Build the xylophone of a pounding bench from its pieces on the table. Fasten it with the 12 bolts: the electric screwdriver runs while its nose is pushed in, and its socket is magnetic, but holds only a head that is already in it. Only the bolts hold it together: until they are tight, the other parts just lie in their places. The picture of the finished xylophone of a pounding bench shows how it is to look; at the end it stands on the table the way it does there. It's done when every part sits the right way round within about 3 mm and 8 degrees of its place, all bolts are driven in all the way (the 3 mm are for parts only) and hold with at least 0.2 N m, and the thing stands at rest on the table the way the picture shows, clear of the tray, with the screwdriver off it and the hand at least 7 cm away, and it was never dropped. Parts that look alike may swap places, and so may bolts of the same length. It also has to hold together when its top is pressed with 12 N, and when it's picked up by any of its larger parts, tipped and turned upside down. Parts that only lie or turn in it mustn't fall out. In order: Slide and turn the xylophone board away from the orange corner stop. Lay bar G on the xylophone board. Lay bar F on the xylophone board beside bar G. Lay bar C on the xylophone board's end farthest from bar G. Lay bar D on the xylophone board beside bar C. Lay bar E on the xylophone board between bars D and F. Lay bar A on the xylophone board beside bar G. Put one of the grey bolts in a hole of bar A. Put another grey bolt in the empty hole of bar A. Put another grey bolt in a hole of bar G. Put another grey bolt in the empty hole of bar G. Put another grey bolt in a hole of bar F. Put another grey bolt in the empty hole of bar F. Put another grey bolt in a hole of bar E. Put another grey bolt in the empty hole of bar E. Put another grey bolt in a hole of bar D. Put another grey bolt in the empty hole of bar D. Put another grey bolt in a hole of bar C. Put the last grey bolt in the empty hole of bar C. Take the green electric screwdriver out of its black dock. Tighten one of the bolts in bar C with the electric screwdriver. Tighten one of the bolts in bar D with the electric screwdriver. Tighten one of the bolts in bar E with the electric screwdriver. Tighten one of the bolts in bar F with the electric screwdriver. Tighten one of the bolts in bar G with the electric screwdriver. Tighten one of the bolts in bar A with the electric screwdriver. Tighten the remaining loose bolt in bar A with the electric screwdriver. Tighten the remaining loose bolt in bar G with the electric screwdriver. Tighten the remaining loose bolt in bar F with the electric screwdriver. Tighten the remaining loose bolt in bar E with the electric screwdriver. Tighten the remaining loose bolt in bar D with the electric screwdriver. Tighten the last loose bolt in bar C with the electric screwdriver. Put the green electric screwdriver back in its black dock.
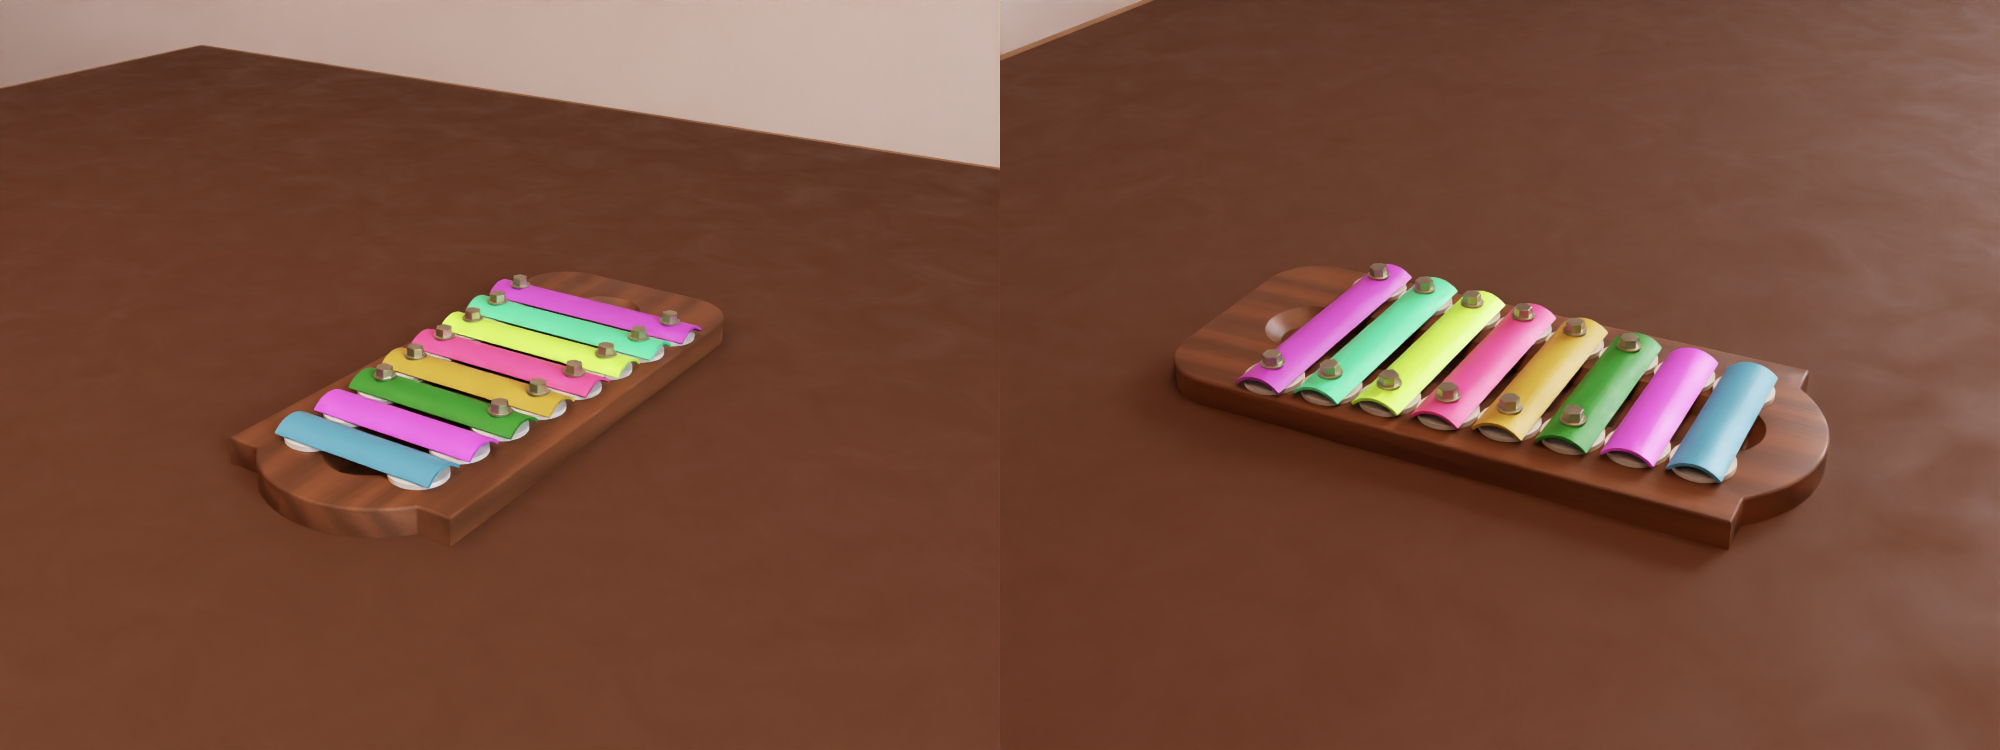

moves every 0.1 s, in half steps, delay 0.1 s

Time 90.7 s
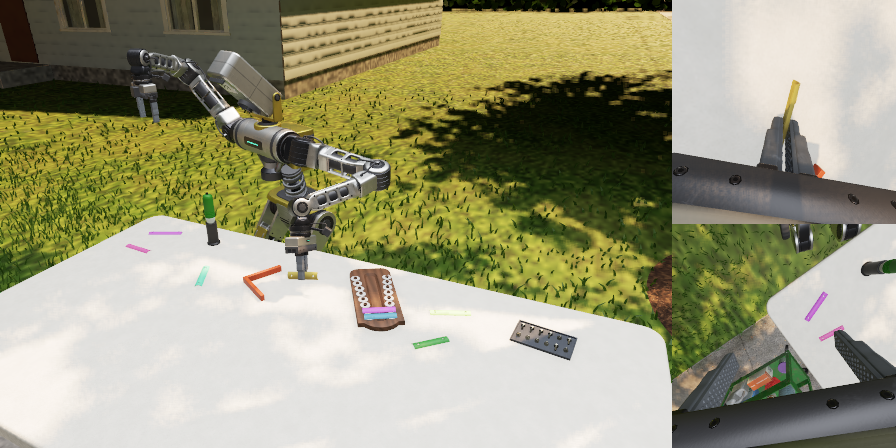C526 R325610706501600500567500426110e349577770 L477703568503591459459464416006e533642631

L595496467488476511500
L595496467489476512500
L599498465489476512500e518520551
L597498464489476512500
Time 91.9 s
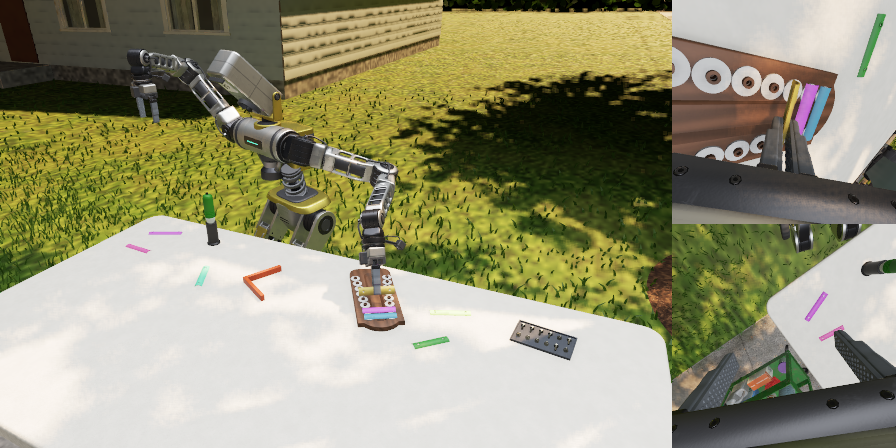C526 R325610706500600500567500426110e349577770 L526705549503583444506444418006e539651649

L500512500
hold
L499502501
hold
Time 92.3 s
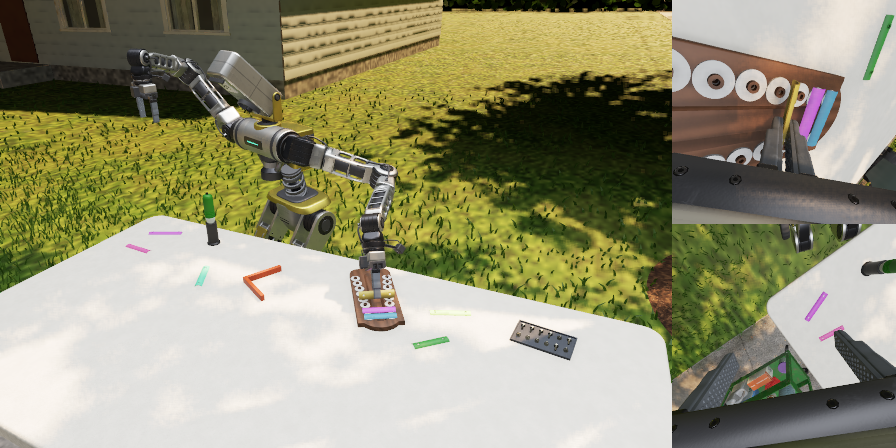C526 R325610706500600500567500426110e349577770 L526707549504583444506444418006e539651649

L500500500
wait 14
L500504500499502499500
L500508500
L500508500
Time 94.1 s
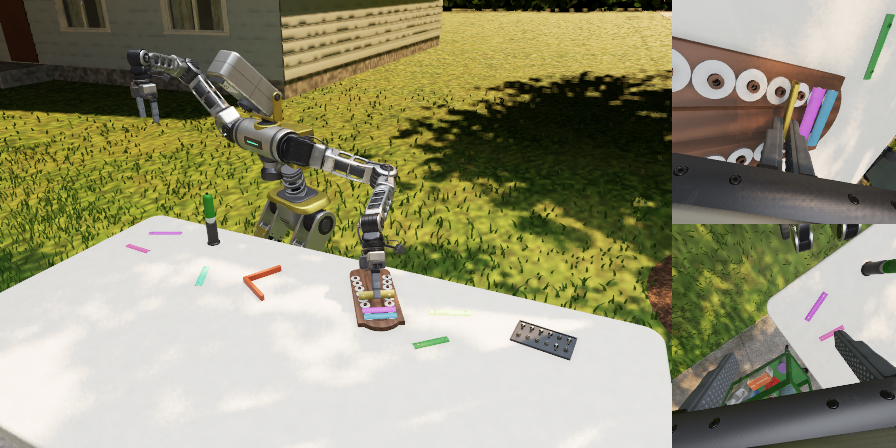C526 R325610706500600500567500426110e349577770 L526708549504582443505443418006e539651649

L500506500
hold
L499502499500502500514
L500500497500502500505
